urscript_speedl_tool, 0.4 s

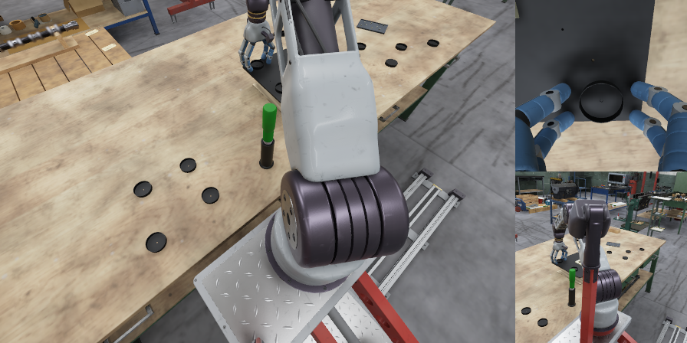R -2 501 805, 0 100 0, -82 0 -57, 66, tips 18 -41 147, 18 41 146, -18 41 146, -18 -41 146. Base. Head -40 58. Camera 601, 0 85 52, 100 0 0

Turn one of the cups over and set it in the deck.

speedl(in_tool([0.000, 0.000, 0.000, 0.00, 0.00, 0.00]), a=5)
rq_move(178)
set_thumb([0.000, 0.037, 0.000])
set_index([0.000, -0.037, 0.000])
set_middle([0.000, -0.037, 0.000])
set_ring([0.000, 0.038, 0.000])
set_base([0.000, 0.000, 0.000])
set_head([0.00, 0.00])
